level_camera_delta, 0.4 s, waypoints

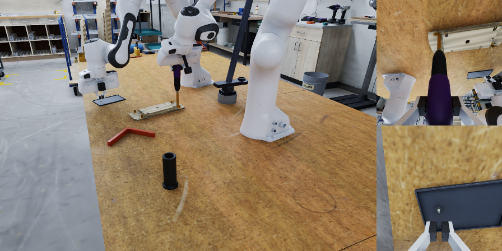R -457 473 1328, 0 100 1, 84 -1 55, 7. L -53 300 1226, -22 88 43, -89 0 -45, 34. Camera 509, 0 44 90, 100 0 0

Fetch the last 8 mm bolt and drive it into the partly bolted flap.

R500512500499498500501 L500500501500500500466
